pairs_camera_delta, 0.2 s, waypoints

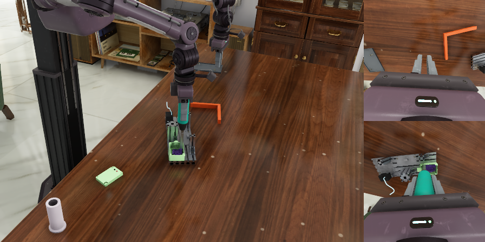R 4 -24 1311, -4 85 53, 9 53 -85, 36. L 161 -254 1697, -4 84 54, -37 49 -79, 12. Base. Camera 873, 4 -84 -54

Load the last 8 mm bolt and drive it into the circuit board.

R: position x=+1 y=-1 z=-1 rotation rx=+0.0 ry=+0.0 rz=+0.0 grip=-10 | L: position x=+0 y=+0 z=+0 | base forward=+0 left=+0 turn_left=+0.0
